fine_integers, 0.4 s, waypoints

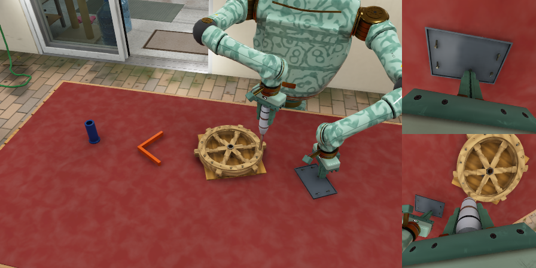R 478 -26 200, 1 0 -100, -34 -94 0, 37. L 490 219 16, -7 9 -99, -82 -57 0, 2. Base. Camera 1419 131 985, -67 -29 -68, -39 92 -1
47844,-2555,20004,-30923,5409,-145,3678,49014,21893,1601,-27411,14295,1530,153,0,0,0

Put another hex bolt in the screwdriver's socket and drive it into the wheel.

48210,-2799,20197,-30895,5395,-75,2698,48966,21910,1450,-27423,14308,1573,11,-1,0,1
